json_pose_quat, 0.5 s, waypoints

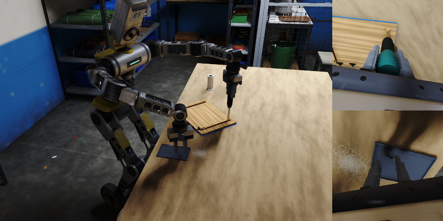R 545 -202 38, 0 0 -100, -66 -75 0, 30. L 602 185 181, 0 0 -100, 83 -55 0, 36. Base. Camera 1148 -1082 888, -53 68 -51, 80 59 -4
{"right": {"position": [0.545, -0.202, 0.038], "rotation": [0.001, -0.936, 0.351, -0.002], "gripper": 0.030}, "left": {"position": [0.602, 0.185, 0.181], "rotation": [0.001, 0.881, 0.473, -0.003], "gripper": 0.036}, "base": [0.000, 0.000, 0.000]}

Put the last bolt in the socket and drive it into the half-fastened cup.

{"right": {"position": [0.549, -0.204, 0.038], "rotation": [-0.002, -0.998, 0.066, -0.002]}, "left": {"position": [0.602, 0.185, 0.174], "rotation": [0.000, 0.881, 0.473, -0.006], "gripper": 0.026}}
